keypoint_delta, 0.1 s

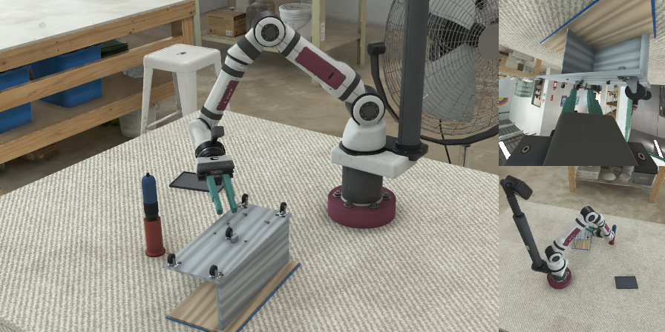R -73 729 1416, 23 40 -89, 96 4 27, 20. Camera 887, -1 41 91, 100 3 0

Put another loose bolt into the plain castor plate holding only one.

R503502503497500501498496498
